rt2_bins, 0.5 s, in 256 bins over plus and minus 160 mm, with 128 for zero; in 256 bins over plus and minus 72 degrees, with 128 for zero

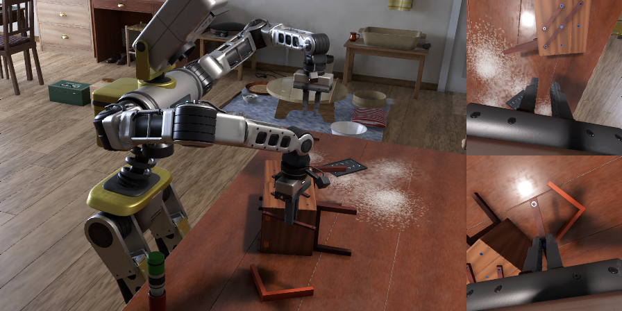R 470 -104 178, 0 0 -100, -16 -99 1, 9. L 400 311 316, 0 0 -100, -100 0 0, 22. Base. Camera 767 -1263 885, -33 85 -41, 93 38 2

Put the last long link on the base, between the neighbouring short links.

0 105 214 133 129 128 107 255 128 128 128 128 128 128 204 128 128 128
